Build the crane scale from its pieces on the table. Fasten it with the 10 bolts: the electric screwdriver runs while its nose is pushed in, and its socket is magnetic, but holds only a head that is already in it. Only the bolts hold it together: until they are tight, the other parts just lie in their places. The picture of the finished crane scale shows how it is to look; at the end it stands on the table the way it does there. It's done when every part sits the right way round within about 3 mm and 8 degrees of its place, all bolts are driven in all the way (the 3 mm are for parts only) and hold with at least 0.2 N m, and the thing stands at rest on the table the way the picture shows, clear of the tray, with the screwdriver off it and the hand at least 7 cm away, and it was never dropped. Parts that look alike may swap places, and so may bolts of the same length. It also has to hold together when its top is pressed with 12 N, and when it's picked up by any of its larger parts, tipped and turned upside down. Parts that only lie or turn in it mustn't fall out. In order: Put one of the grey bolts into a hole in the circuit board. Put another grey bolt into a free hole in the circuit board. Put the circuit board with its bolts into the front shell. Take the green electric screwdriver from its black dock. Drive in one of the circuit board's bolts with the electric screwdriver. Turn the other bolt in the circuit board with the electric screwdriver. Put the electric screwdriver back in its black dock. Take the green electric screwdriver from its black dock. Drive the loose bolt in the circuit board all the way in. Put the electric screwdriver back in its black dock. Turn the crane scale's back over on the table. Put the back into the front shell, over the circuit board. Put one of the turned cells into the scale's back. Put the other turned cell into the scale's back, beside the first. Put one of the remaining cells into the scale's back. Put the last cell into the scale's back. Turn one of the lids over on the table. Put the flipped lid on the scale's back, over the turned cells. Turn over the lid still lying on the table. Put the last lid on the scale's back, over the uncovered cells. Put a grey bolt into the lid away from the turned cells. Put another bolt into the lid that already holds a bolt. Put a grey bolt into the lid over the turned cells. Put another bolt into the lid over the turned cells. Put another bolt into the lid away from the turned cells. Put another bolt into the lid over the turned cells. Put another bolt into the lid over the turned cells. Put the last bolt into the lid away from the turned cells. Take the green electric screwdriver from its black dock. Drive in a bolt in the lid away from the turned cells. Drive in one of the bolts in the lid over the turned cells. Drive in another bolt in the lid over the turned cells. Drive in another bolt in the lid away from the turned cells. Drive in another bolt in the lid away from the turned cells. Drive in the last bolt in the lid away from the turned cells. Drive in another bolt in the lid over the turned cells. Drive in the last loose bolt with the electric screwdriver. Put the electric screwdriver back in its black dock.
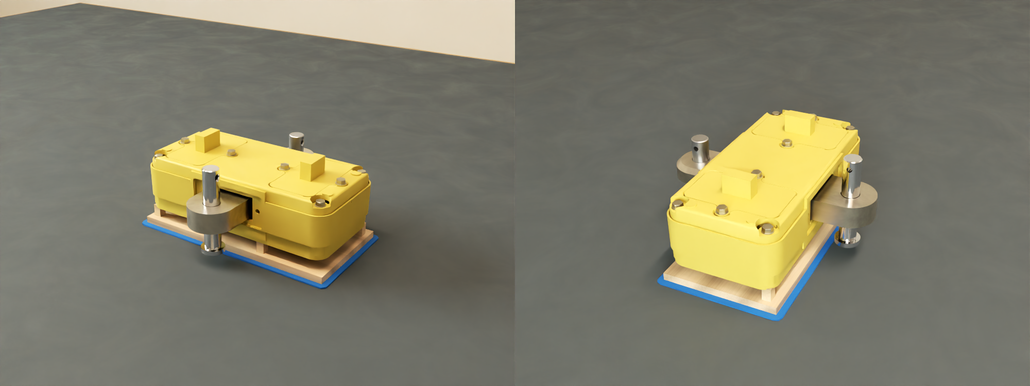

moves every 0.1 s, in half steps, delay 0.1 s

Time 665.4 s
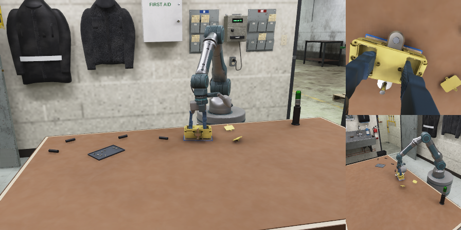C516 R537625605507600501600493495056e559504677

R500502502
R500502502
R500502502
R500502502
R500502500
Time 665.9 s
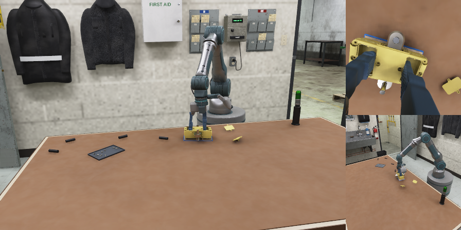C516 R537627605507600501600493495056e559505677

R500494502500500500500
hold
hold
hold
hold
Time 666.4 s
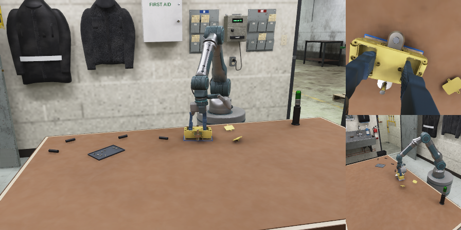C516 R537627605507600501600493495056e559505677

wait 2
R500498500498500500500
R500500498
R500504496498498500500
R504504494498496500500
R506504494
R508502496
R510502501500500498500
R508502504500504498500
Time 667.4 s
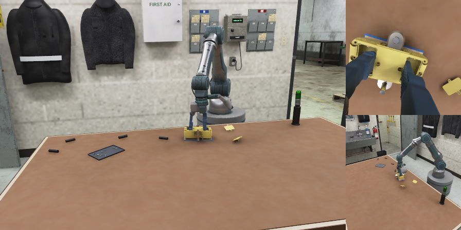C516 R537627605506600500600494495056e559505676

R508502506
R504502508
R499502510500498498500
R497502510500494498500
R494504508
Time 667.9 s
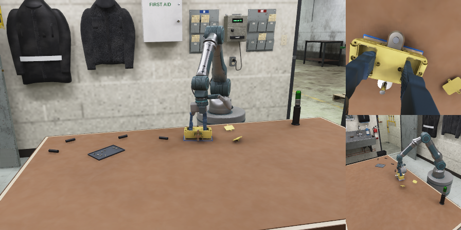C516 R537627606507600500600493494056e559505677

R492504506
R492504502500498500500
R492504498500500500500
R494504494500502498500
R496504492
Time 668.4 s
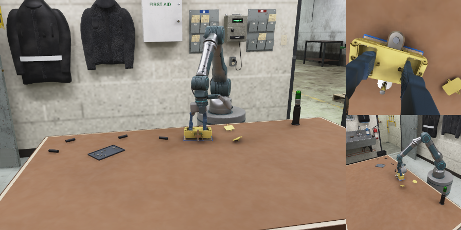C516 R537627606507600500600493494056e559505676

R498504492
R502502494500498500500
R504502496498494500500
R506502498
R506502502
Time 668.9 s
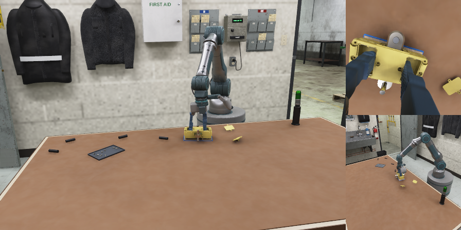C516 R537628605506600501600494494056e559505676

R506502504498498498500
R504502506498502498500
R502502506500504498500
R500502508
R498502508500500498500
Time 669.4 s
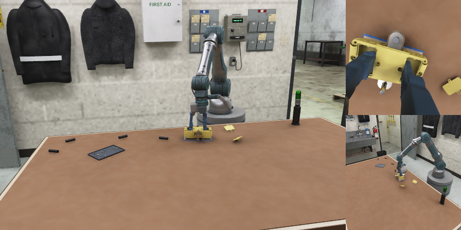C516 R537628605506600500600494494056e559505677

R496504506500498498500
R494504504500496498500
R494504502
R494504500
R494504496500500498500
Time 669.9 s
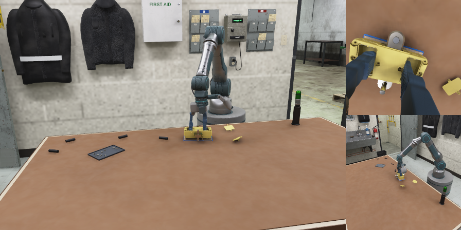C516 R537628606506600500600494495056e559505676

R496504494500502498500
R498504494500502498500
R502502494
R504502496498498498500
R504502500498494498500
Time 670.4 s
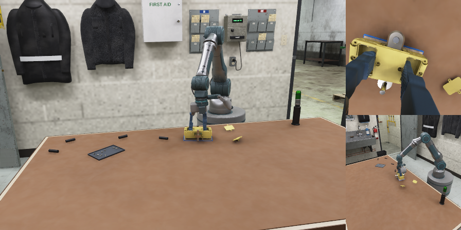C516 R537628605507600501600494494056e559505676

R504502502
R504502504
R504502506
R502502506500498498500
R500502506500500498500
